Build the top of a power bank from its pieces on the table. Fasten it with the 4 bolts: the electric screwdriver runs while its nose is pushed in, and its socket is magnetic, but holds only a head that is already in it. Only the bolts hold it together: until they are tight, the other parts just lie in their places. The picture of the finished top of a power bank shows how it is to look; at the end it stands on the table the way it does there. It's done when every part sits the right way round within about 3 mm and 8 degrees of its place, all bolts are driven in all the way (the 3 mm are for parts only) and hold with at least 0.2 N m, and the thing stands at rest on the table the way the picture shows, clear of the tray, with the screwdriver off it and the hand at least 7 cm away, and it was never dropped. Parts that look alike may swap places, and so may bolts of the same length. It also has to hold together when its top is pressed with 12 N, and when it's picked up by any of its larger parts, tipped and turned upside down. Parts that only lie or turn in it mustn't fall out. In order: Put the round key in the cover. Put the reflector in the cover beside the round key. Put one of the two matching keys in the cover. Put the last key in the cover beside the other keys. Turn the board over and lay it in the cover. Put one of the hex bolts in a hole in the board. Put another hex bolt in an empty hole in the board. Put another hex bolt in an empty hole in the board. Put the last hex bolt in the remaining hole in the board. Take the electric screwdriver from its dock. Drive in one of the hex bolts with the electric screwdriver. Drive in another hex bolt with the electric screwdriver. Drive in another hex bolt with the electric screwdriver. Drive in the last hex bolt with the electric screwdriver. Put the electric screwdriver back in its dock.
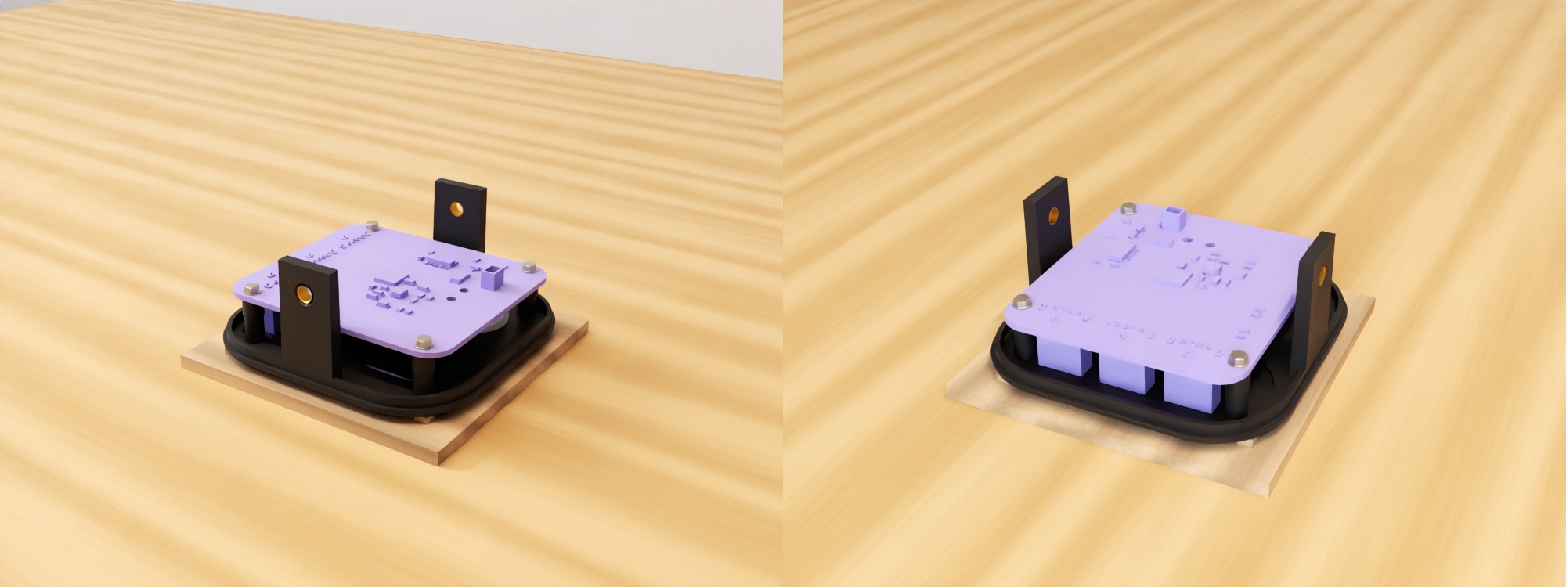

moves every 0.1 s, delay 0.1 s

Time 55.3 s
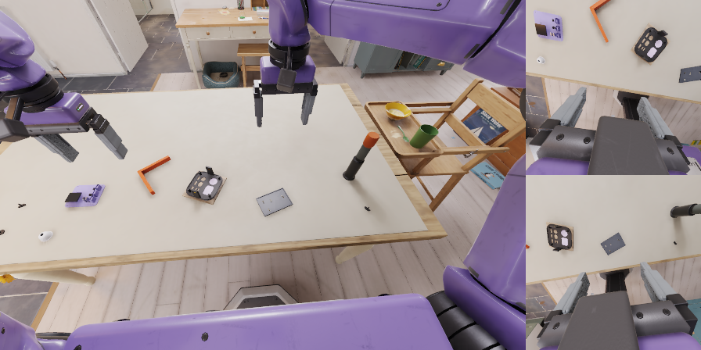C553 R512569343500600500600500506094e578518290 L412575323500600500600500507094e458503255

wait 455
R500498500 L500498500
R500492500e500492500 L500492500e500492500
R500483500e500483500 L500483500e500483500
R500477500e500476500 L500477500e500476500
R500477499 L500477499e500476500
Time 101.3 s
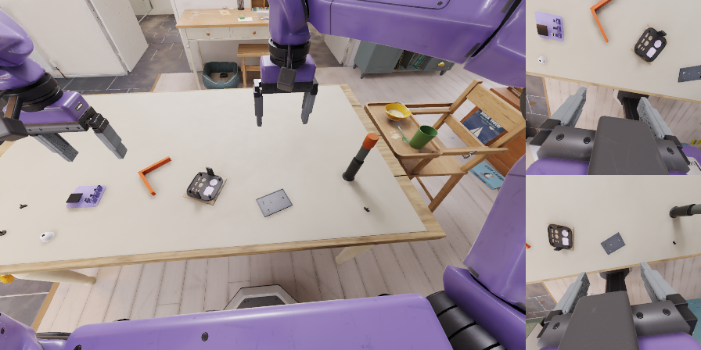C553 R513568343500600500600500506094e578519290 L412575323500600500600500507094e458504255

R500484499 L500484499
hold
hold
hold
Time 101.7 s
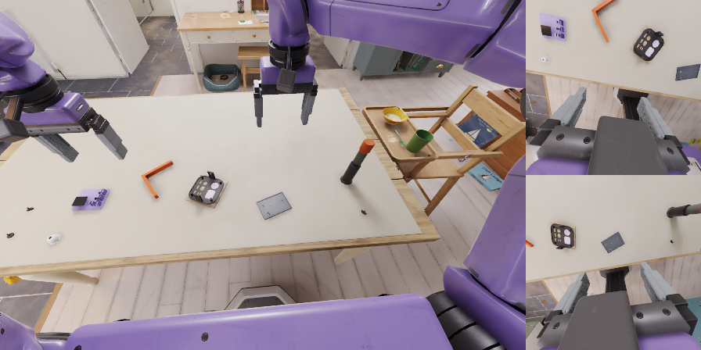C553 R512569343500600500600500506094e578518290 L412575323500600500600500507094e458503255

hold
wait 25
B500500502
R497500500500499500500 L498500498500499500500 B500500508
R492500501500498500500 L493500494500498500500e502500500 B500500518
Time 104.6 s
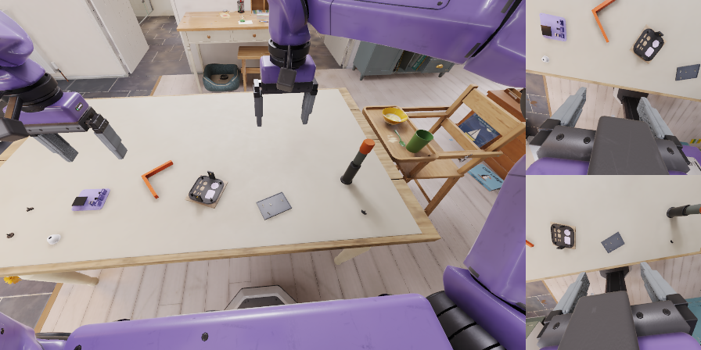C553 R512569343500600500600500506094e578518290 L412575323500600500600500507094e458503255

R484500501500496500500 L487500488500496500500 B500500529
R477500501500495500500 L481500484500495500500e504500500 B500500539
R473500501500494500500 L479500481500494500500 B500500548
R473500500500494500500 L478500479500494500500e504501500 B500500556
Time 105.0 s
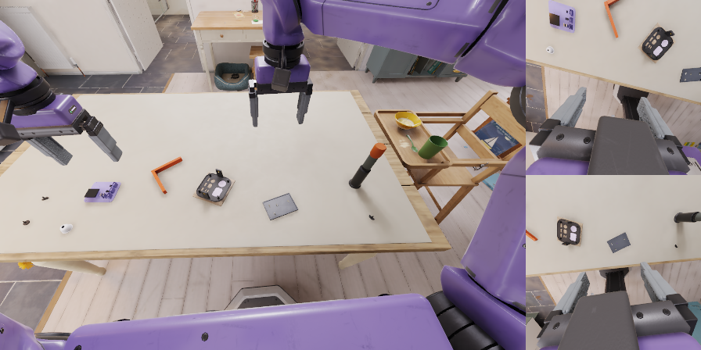C553 R509569343500600500600500509094e575518291 L409575320500600500599500510094e458503255

R474500500500494500500 L480500479500494500500 B500500564
R476500499500494500500 L482500480500495500500e503501500 B500500571
R477499499501495500500 L483500481500495500500 B500500577
R479500499501495500500 L485500482500495500500 B500500581
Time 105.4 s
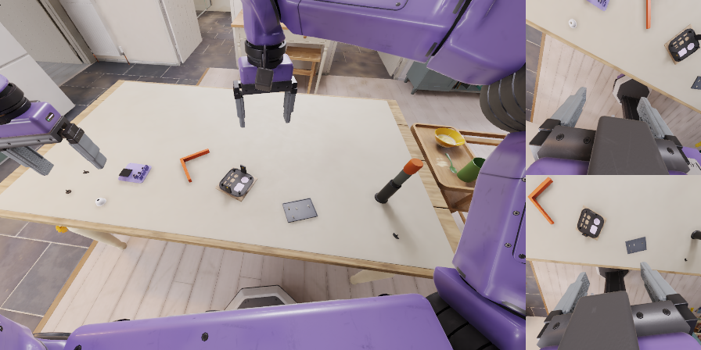C553 R502569344500600500599500515094e568518293 L403575314500600500599500516094e459503254

R481500498500496500500 L486500484500496500500e501500500 B500500585
R485500499500497500500 L489500486500496500500 B500500588
R488499498500497500500 L491499489 B500500590
R491499499 L494500492500498500500 B500500590
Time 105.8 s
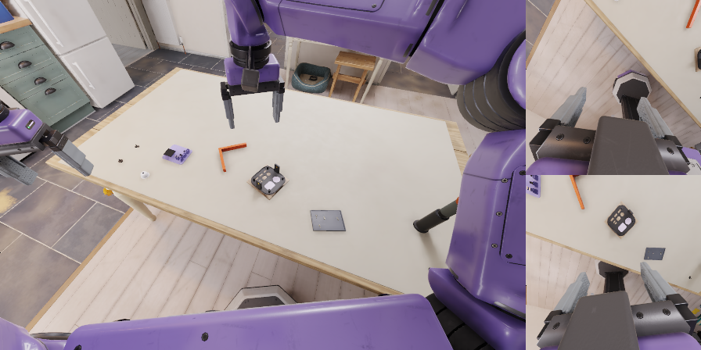C553 R495569343500600500598500520094e561519296 L399575309500600500598500521094e458503253

L496499494 B500500590
L499500497 B500500588
R501500500 L501500500 B500500584
R505500500500501501500 L504500503500501501500 B500500580
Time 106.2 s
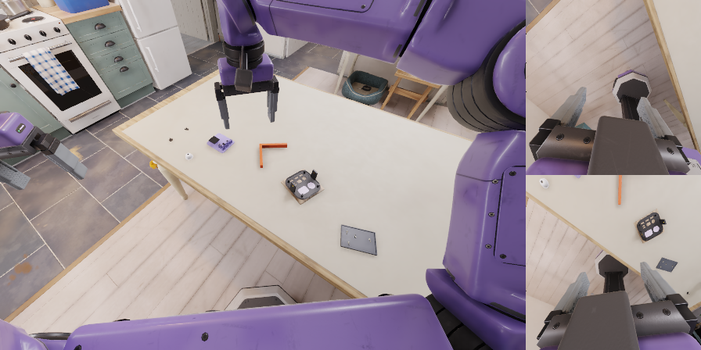C553 R494569343500600500598500522094e560519296 L398575308500600500597500522094e458503253

R509500500500502501500 L506500507 B500500574
R512500501 L508499509500503501500 B500500568
R515500501500503500500 L511499512500503500500 B500500561
R517500501500504500500 L513499514500504500500 B500500553
